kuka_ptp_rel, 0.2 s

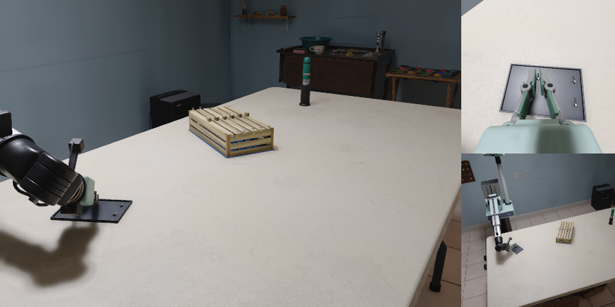R joints 1 78 133 133 45 -110 57, 652 145 21, -47 67 -58, 82 58 0, 6. Torso joints 580. Base. Camera 1403 -390 449, -53 77 -35, 82 57 -1

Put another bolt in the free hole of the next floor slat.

PTP_REL {A1 0.00, A2 0.65, A3 -0.7, A4 -0.7, A5 0.20, A6 -0.47, A7 0.48}
GRIP(0.3)
